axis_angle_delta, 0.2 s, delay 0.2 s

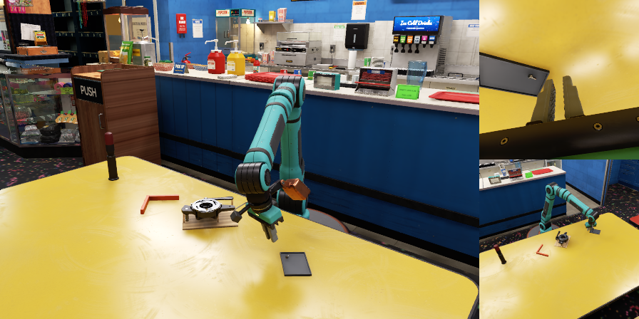R 728 141 822, -30 16 -94, -47 -88 0, 12. Base. Camera 1694 491 1424, -85 -41 -33, -43 90 0

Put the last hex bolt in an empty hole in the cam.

position: 1.2 5.4 -2.6; rotation: 0.16 0.43 0.89 24.0
base: 0.0 0.0 0.0
